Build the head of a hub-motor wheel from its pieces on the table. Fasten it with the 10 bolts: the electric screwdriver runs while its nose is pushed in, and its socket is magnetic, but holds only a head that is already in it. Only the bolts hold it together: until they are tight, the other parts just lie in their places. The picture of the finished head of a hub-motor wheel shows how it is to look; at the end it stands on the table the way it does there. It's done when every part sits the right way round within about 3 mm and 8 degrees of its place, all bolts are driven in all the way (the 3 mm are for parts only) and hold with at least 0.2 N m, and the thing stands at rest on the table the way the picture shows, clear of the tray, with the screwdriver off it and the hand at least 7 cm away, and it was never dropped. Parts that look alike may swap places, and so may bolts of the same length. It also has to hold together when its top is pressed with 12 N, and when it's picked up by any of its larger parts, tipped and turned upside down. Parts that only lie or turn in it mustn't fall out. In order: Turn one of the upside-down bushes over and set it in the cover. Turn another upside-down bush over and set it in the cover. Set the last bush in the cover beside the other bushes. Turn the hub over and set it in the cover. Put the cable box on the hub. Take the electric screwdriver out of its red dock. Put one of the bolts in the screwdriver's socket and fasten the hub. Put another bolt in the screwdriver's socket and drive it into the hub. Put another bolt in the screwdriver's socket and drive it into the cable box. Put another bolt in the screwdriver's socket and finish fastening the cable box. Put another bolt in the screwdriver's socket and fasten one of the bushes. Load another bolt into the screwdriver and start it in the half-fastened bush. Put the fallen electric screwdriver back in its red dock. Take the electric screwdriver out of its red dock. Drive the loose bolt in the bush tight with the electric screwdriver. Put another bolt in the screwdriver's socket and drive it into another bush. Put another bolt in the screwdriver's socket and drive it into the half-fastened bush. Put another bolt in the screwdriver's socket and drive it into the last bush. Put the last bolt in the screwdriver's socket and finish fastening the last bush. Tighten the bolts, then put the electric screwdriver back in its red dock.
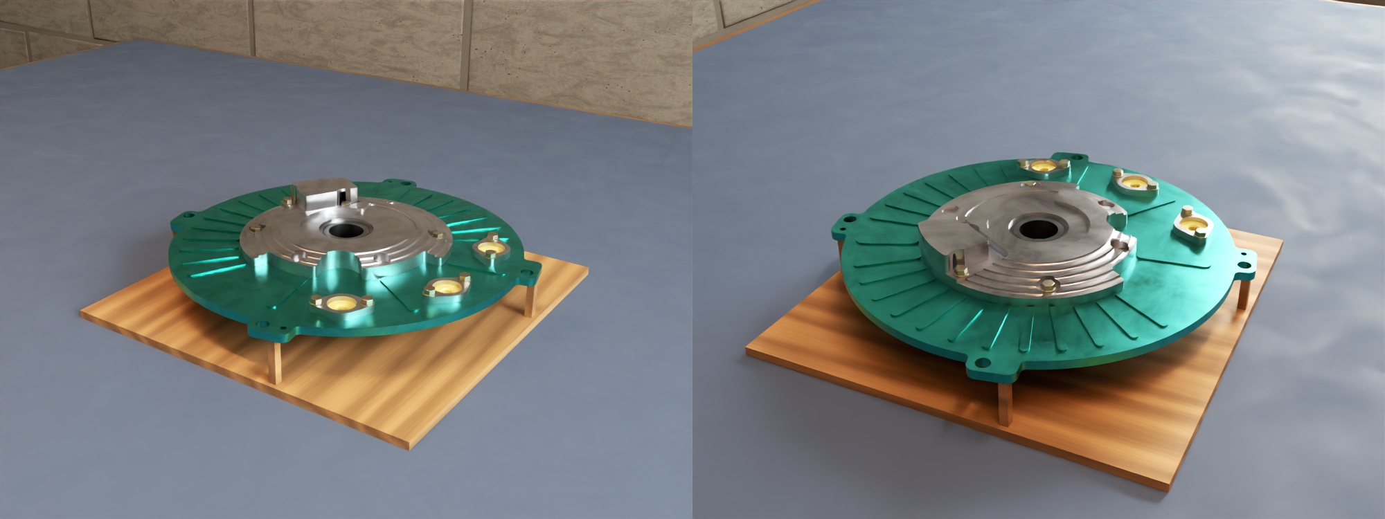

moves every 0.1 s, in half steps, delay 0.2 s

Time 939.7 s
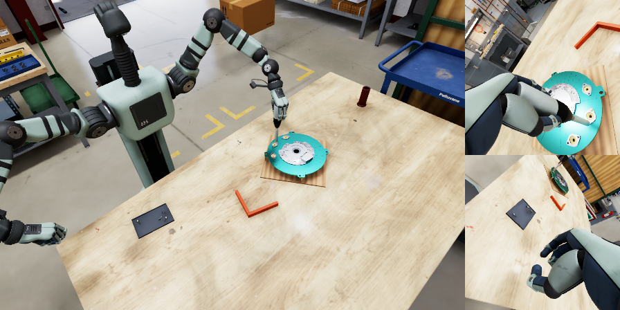C546 R346700356499600500592501539007t514525591i515554592m506536562r492534555e317637412 L533699493497600494457504590027t513481604i520441605m506441605r492464547e472614544

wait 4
L499498502
hold
L499500502
hold
L499496502
hold
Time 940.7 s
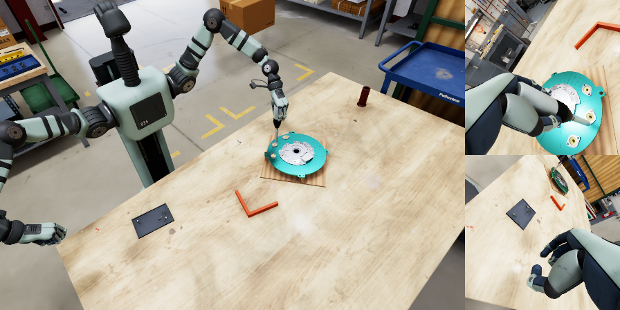C546 R346700356499600500592501539007t514525591i515554592m506536562r492534555e317637412 L532699493497600494457504590027t513481604i519441605m506441605r492464547e472614543

L499498502
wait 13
Li499514496
hold
hold
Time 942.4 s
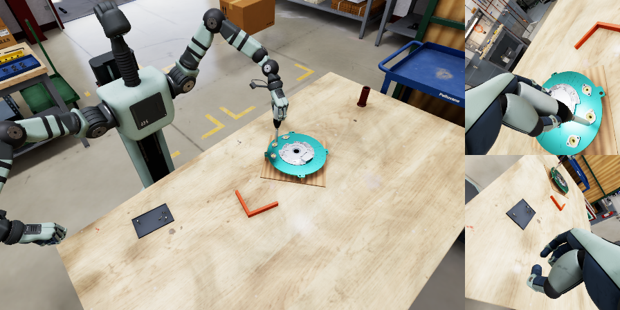C546 R346700356499600500592501539007t514525591i515554592m506536562r492534555e317637412 L532699493497600494457504590027t513481604i520441605m506441605r492464547e472614543

hold
hold
hold
hold
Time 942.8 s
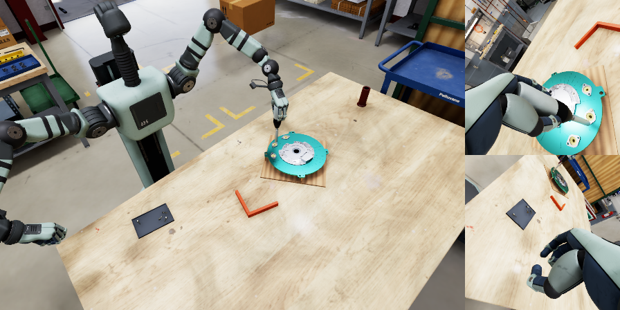C546 R346700356499600500592501539007t514525591i515554592m506536562r492534555e317637412 L532699493497600494457504590027t513481604i521441605m506441605r492464547e472614543

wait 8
Li497514496
hold
hold
hold
hold
hold
hold
Lt503471490
hold
Lm499514495
hold
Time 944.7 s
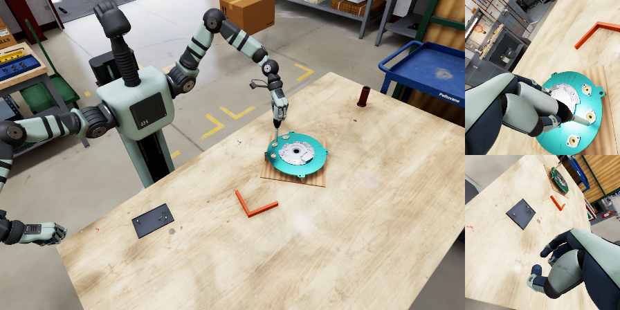C546 R346700356499600500592501539007t514525591i515554592m506536562r492534555e317637412 L532699493497600494457504590027t513481604i520441605m506441605r492464547e472614543

hold
hold
hold
hold
hold
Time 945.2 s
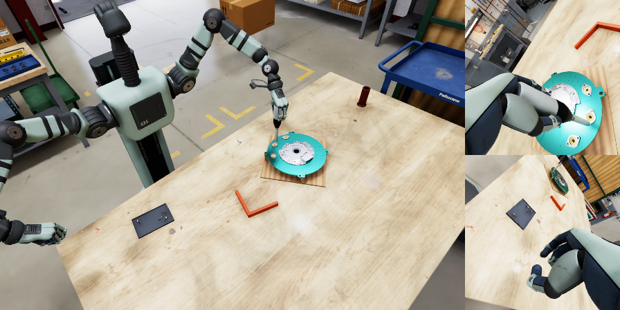C546 R346700356499600500592501539007t514525591i515554592m506536562r492534555e317637412 L532699493497600494457504590027t513481605i520441605m505442605r492464547e472614543

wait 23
Lt502471490
hold
Lt502470488i498515495m500514494
L499502502t502469488i498516495
L499504502
L499508502t503469488
hold
hold
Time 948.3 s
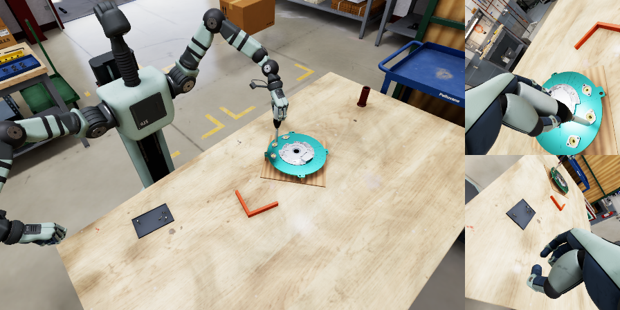C546 R346700357499600500592501539007t514525591i515554592m506536562r492534555e317637412 L532699493497600494457504590027t513481604i520441605m505442605r492464547e472615543

L499508504
hold
hold
L501506503
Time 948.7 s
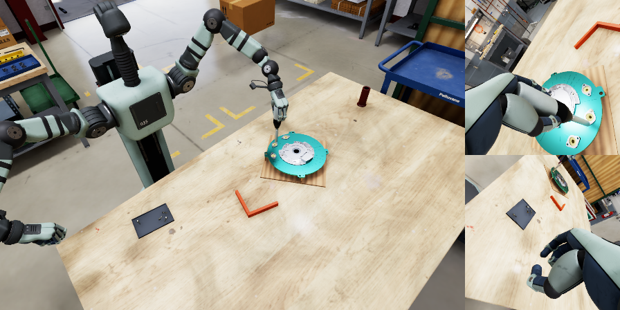C546 R346700356499600500592501539007t514525591i515554592m506536562r492534555e317637412 L532700493497600494457504590027t513481604i520441605m505442605r492464547e472615543

L499508502
hold
hold
L501506504
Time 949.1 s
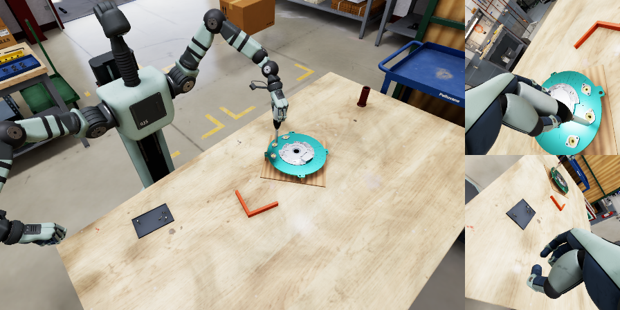C546 R346700356499600500592501539007t514525591i515554592m506536562r492534555e317637412 L532700493497600494457504590027t513481604i520441605m505442605r492464547e472615543

L499506504t496469488m500512495
Lt490469488m500510496
Lt486469488i500518495m501509497
L496506501502502501500t485470488
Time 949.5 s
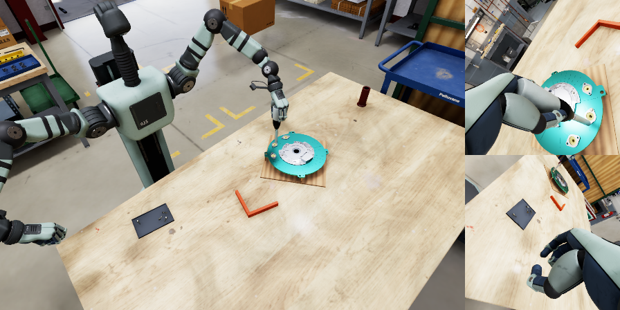C546 R346700357499600500592501539007t514525591i515554592m506536562r492534555e317637412 L533700493497600494456504590025t525480604i518440605m504445604r492464547e472615543

L499506502t495469488i499516495m501513495
Lt502470489m500515494
L501508504t504470489
L501510504t505470489
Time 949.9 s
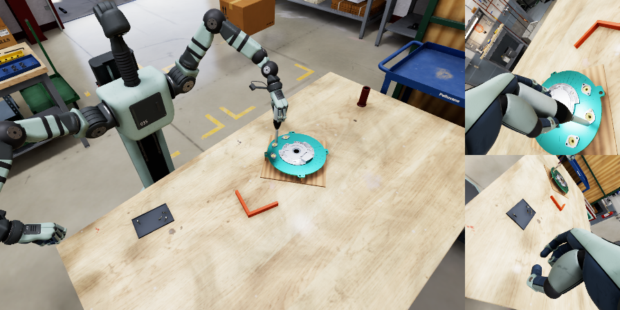C546 R346700356499600500592501539007t514525591i515554592m506536562r492534555e317637412 L532700493497600494457504590026t508481604i521442605m506441605r492464547e472615543

hold
hold
Lt505469489
hold
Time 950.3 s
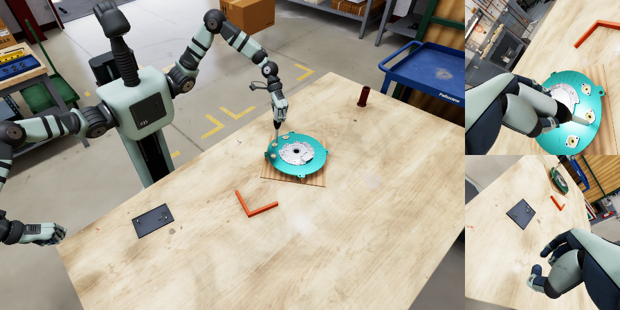C546 R346700356499600500592501539007t514525591i515554592m506536562r492534555e317637412 L532701493497600494457504590026t509481604i521442605m506441605r492464547e472615543

Lt506469488
hold
Le502502486
L499504504t506470489
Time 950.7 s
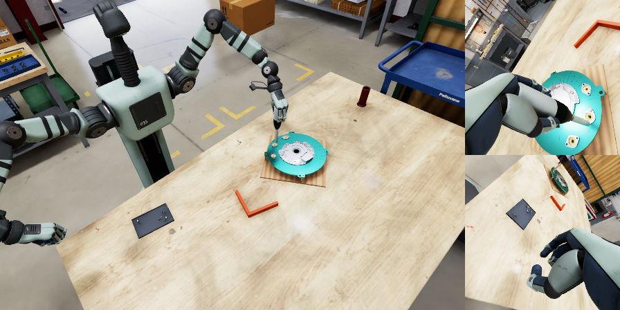C546 R346700356499600500592501539007t514525591i515554592m506536562r492534555e317637412 L532701493497600494457504590026t510481604i521442605m506441605r492464547e472615543

L499498502i497514496
L501488504
L498478506t506471489m499514494
L499472504
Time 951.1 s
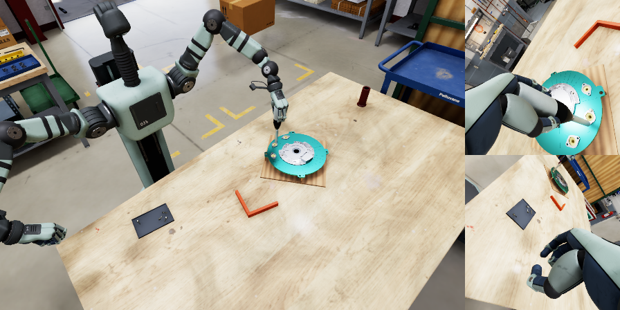C546 R346700356499600500592501539007t514525591i515554592m506536562r492534555e317638412 L532700493497600495457504590027t511481604i520442605m506441605r492464547e472614541

L497472501
L497486503m499513495
L499494502
hold
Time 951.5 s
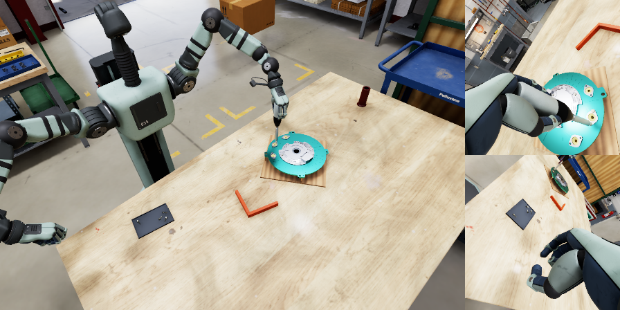C546 R346700357499600500592501539007t514525591i515554592m506536562r492534555e317637412 L532696493497600494457504590027t514481604i520441605m506442605r492464547e470613542

Lt502471490
hold
hold
hold
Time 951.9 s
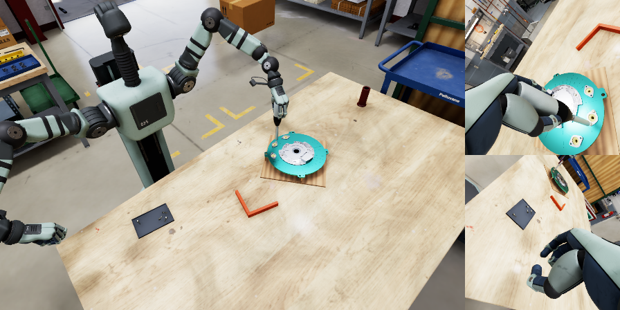C546 R346700356499600500592501539007t514525591i515554592m506536562r492534555e317637412 L533696493497600495457504590027t514481604i520441605m505442605r492464547e470613542

hold
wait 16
Lt502471489
hold
hold
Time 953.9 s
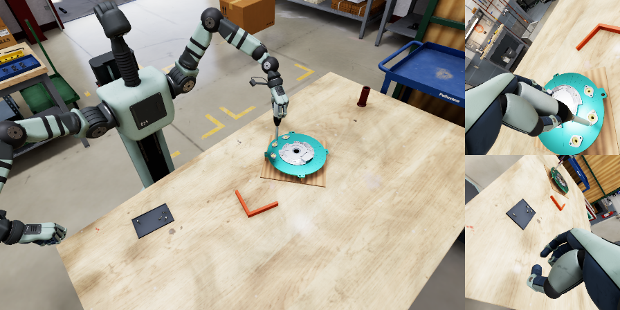C546 R346700356499600500592501539007t514525591i515554592m506536562r492534555e317637412 L532696493497600495457504590027t513481604i520441605m505442605r492464547e470613542

Li498515495
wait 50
R503498505t500501500i500498500
R508496509500498500500t501504498i501496498m500500499
R515496518500496500500t501509496i501492496m500500498r500500498
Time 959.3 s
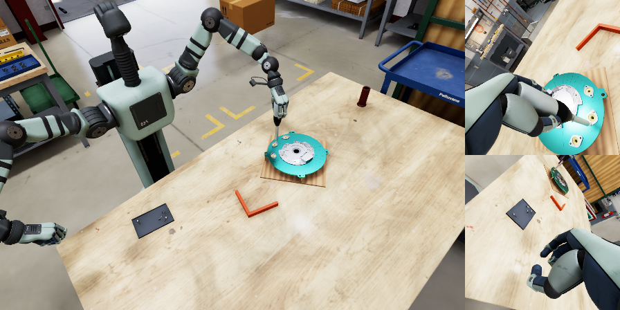C546 R346700357499600500592501539007t514525591i515554592m506536562r492534555e318637412 L532696493497600495457504590027t513481604i520441605m505442605r492464547e470613542

R523498526500494500500t501513494i502489494m500500497
R536502539500490500500m500500497r500500497
R547510549500488500500t501506498i501495499m500500497
R553516555500488500500t500493504i499506505m500500502r500500503
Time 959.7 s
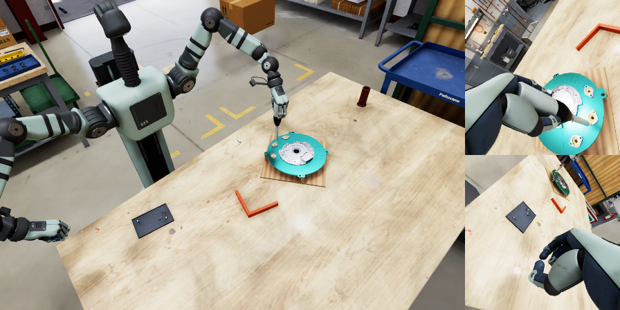C546 R349700360499600500591501542000t515533587i516546588m506536560r492534554e319634413 L532696493497600495457504590027t513481604i520441605m505442605r492464547e470613542

R556520560500486500500m500500502
R556524560500484500500t499493503m499500504
R557530558501484498500
R557536558501486498500
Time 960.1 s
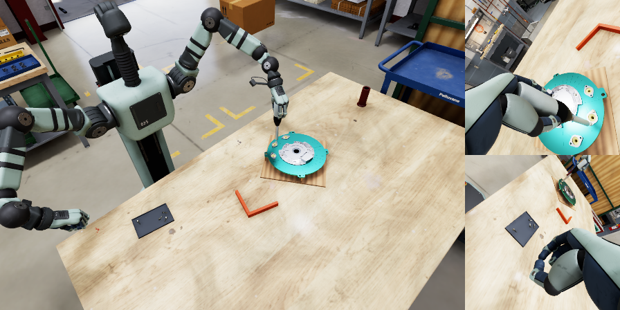C546 R363704373499600500585501552000t515530590i516550592m506536560r492534555e332624417 L532696493497600495457504590027t513481604i520441605m505442605r492464547e470613542

R558542561500486500500
R554546560500486500500
R550548554501486498500
R541550547501488498500
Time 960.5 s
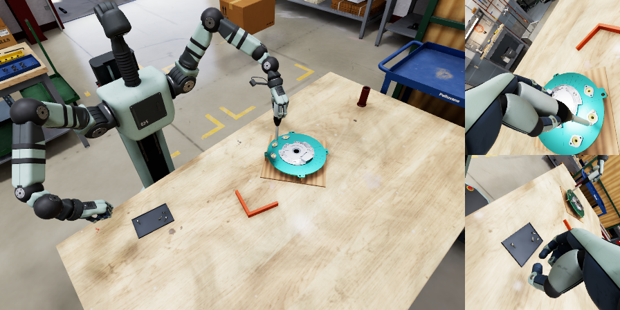C546 R374712384499600500580501560003t514528591i515551592m505536562r492534556e343622417 L532696493497600495457504590027t513481604i520441605m505442605r492464547e470613542

R534550543498490499500
R529544535498492499500 Li498516495
R521540526500494500500
R513532517500496500500
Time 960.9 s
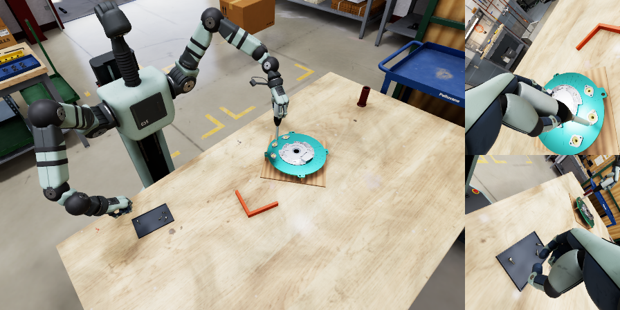C546 R384723394499600499574501567003t514528591i515551592m505536562r492534556e355623416 L533696493497600495457504590027t513481604i520441605m505442605r492464547e470613542

R505522510501498498500
R501510504501498498500
hold
R497500501
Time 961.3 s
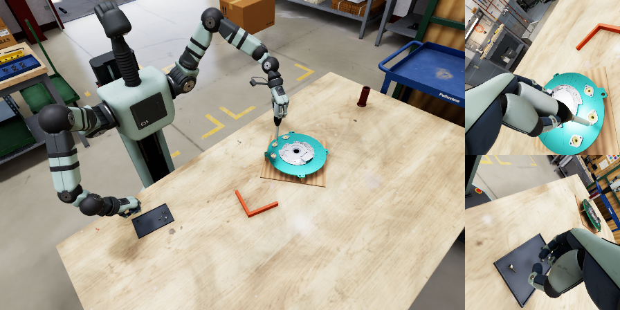C546 R388730398499600500572501570003t514528591i515551592m505536562r492534556e360627414 L533696493497600495457504590027t513481604i520441605m505442605r492464547e470613542

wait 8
R497500501500498500500t500498500i499502500
R497502501500494500500t500497500i499503500
R498506499500488500500
R497510501500478500500
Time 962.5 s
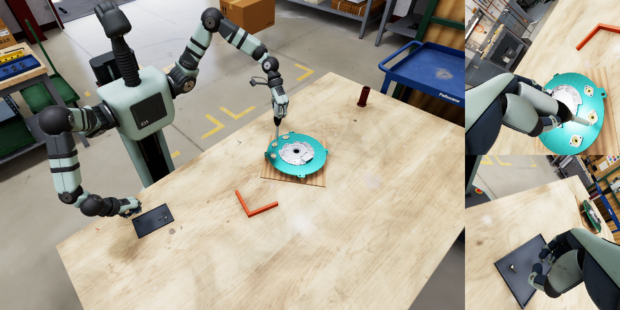C546 R388731399499600500571501571003t514527591i515551592m505536562r492534556e360627413 L533696493497600494457504590027t513481604i520441605m505442605r492464547e470613542

R497514501500472500500
R499518502500468500500
R499520502500466500500
R499518502500466500500
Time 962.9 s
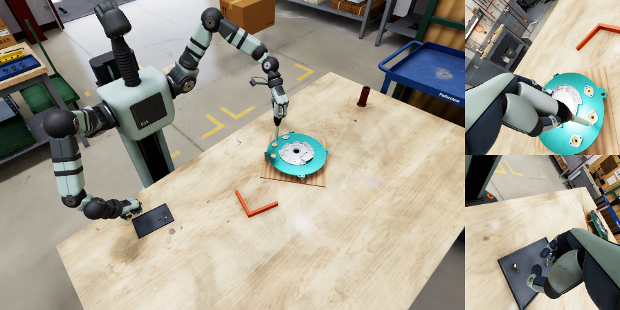C546 R388733399499600500560501580007t514525591i515554592m505536562r492534556e363630412 L533696493497600494457504590027t513481604i520441605m505442605r492464547e470613542

R499518502500468500500
R499518502500466500500 Lm501512496
R497518501500466500500
R497516501498470499500
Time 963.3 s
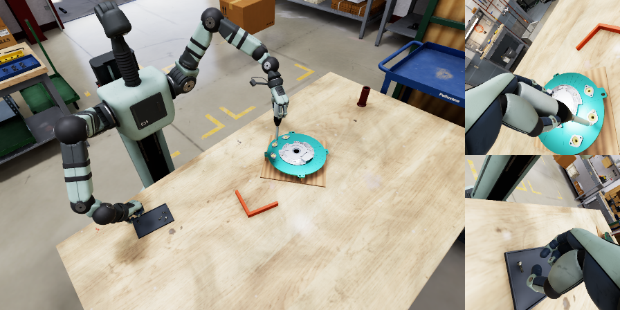C546 R388738399499600500534501594007t514525591i515554592m505536562r492534556e372636410 L533696493497600494457504590027t513481604i520441605m505442605r492464547e470613542

R497516501498474499500
R497512501500480500500
R497506503500488500500 Lt504471490
R497502501
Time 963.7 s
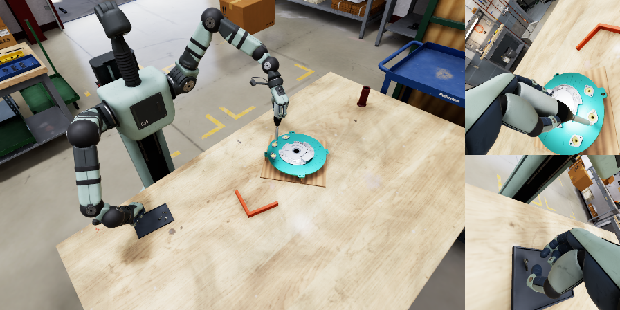C546 R388742399499600499514501599007t514525591i515554592m505536562r492534556e376639411 L533696493497600494457504590027t512481604i520441605m506441605r492464547e470613542

hold
hold
hold
hold
Lm499513495
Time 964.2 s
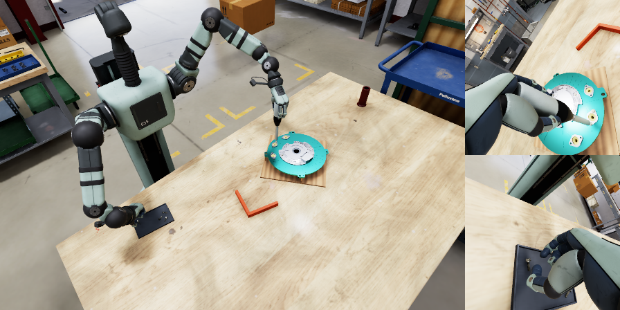C546 R388743399499600499509501600007t514525591i515554592m505536562r492534556e378640411 L533696493497600494457504590027t513481605i520441605m506441605r492464547e469613542

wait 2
Lt504471489
Rt500499500i500501500
R497504501501494498500
R500510500501488498500t500499500
R500518500500486500500
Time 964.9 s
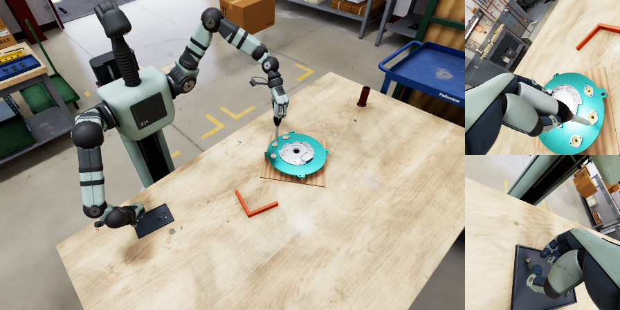C546 R388743399499600499509501600007t514525591i515554592m505536562r492534556e378640411 L533696493497600494457504590027t513481604i520441605m506441605r492464547e470613542

R500522500500488500500
R498518499500492500500
R497512501
R497508503
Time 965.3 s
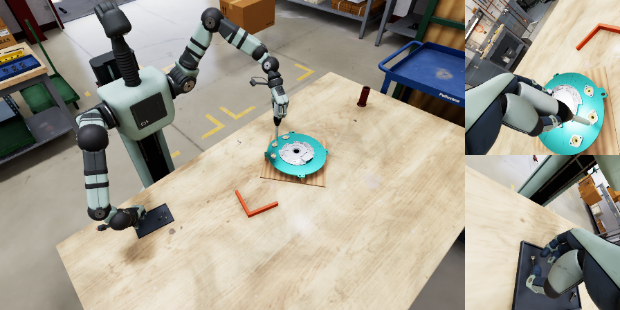C546 R388746399500600499500501600009t514524591i515555592m505536562r492534556e381644410 L533696493497600494457504590027t513481604i520441605m506441605r492464547e470613542

R497504501
hold
hold
Rt500501500i500498500
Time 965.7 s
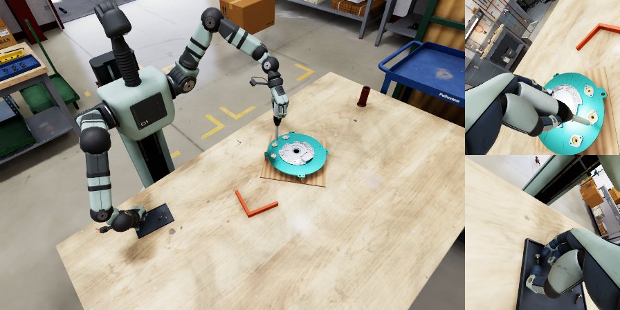C546 R388748399500600499499501600009t514524591i515555592m505536562r492534556e382646410 L533696493497600494457504590027t513481604i520441605m506441605r492464547e470613542

R497500501t500505500i500494500
hold
hold
R498500499i500498499
hold
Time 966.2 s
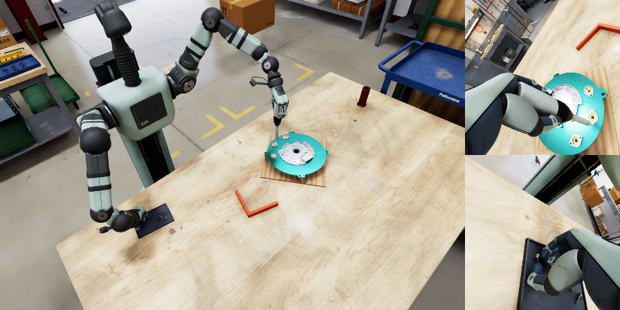C546 R388749399500600499499501600002t514528591i515550592m505536562r492534556e382646410 L533696493497600494457504590027t513481604i520441605m506441605r492464547e470613542

Rt500498499
Rt501501498i501497498m500500499r500500499 Lt504471489
Rt501504498i501494498m501500497r500500497
R497500501t501505498i501494497
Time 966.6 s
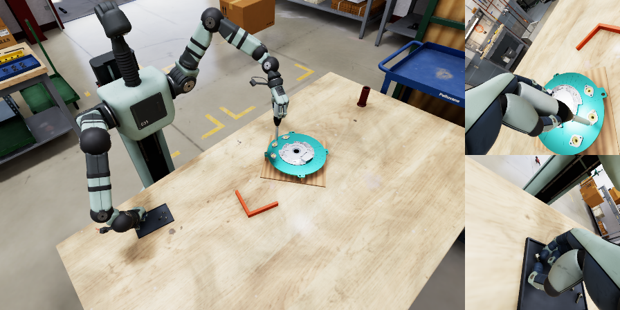C546 R388749398500600499499501600001t514528590i515549592m505536562r492534556e382646410 L533696493497600494457504590027t513481604i520441605m506441605r492464547e470613542

Ri500497499m500500497
R496500501t499499502i499505502m500500502r500500502
R497500501t499498502i499506503m500500502
Rm500500502
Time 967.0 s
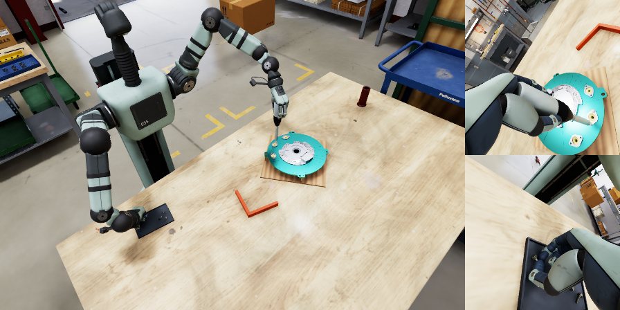C546 R388749398500600499499501600000t515532589i516545590m505536559r492534553e382646410 L533696493497600494457504590027t514481604i520441605m506442605r492464547e470613542

Ri500501501m500500502
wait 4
Ri499500500
Rt500502499i500498499
Rt501504498i501496498m500501498r500500499
R497502501t501506497i501494497m500500497r500500497
Rt501506498 Lt502471490
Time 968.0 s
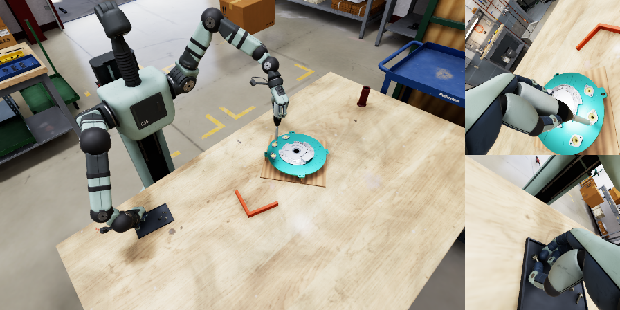C546 R388749399500600499499501600000t515531590i516547591m506536562r492534555e382646410 L533696493497600494457504590027t514481604i520441605m506442605r492464547e470613542

Ri501496498m500500497
R498502499r500500498
Ri501495498m500500497r500500498
R497500501t500505498m500500497r500500498
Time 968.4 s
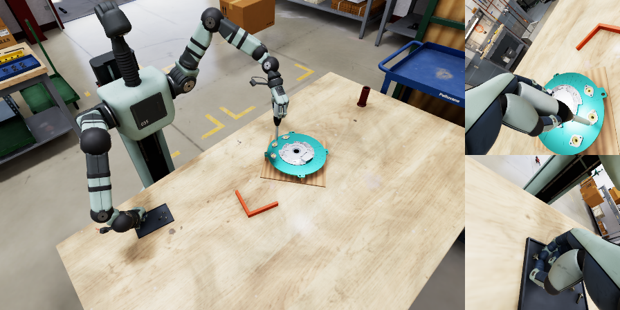C546 R388749399500600499499501600000t515533590i516546591m506536559r492534552e382646410 L533696493497600494457504590027t513481605i520441605m506442605r492464547e470613542

Rr500500498
Rm500500497r500500498
Rr500501498
Rm500501498
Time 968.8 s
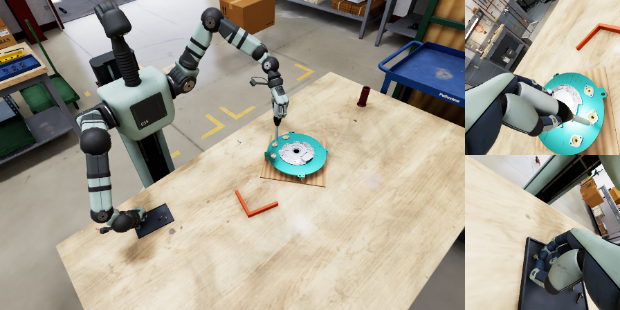C546 R388749398500600499499501600000t515533590i516546591m506537555r492534550e382646410 L533696493497600494457504590027t513481605i520441605m506441605r492464547e470613542

Rr500501499
Rt501508496i501492496r500501499e506508500
Rt501509495i501491495
Rt502510495i502490494r500501499 Lt503471489
hold
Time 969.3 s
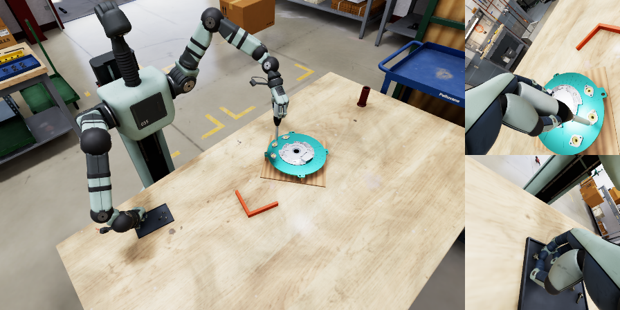C546 R388749399500600499499501600000t515534589i516545591m506537553r492535548e382647410 L533696493497600494457504590027t513481605i520441605m506441605r492464547e470613542

hold
hold
hold
hold
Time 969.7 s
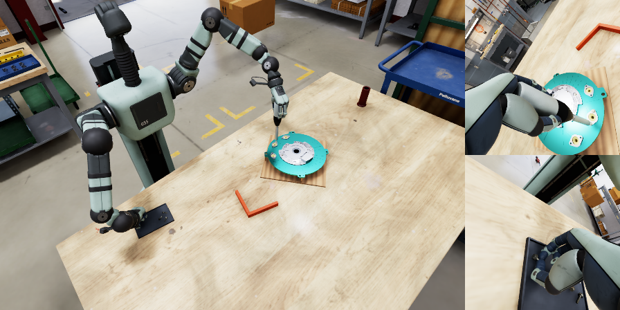C546 R388749399500600499499501600000t514534589i516545591m506538553r492536547e383647410 L533696493497600494457504590027t513481604i520441605m506441605r492464547e470613542

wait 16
R497500501
R497496501t504509496 L497492501
R499486502501502498500 L496486499
R505472504504504499500 L495478496500502500500
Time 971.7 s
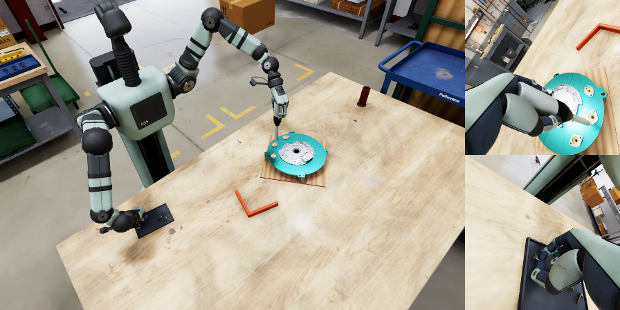C546 R388749399500600499499501600000t514534589i516545591m506538553r492536547e383647410 L533696493497600494457504590027t513481604i520441605m506441605r492464547e470613542

R515462507507508498500 L491472495500504500500e494494487
R525456508509512497500t502509495i502490493 L490466492498506499500e489492482
R532458512514516496500 L487462489498506499500
R541464516520522496500 L486462485497508501500
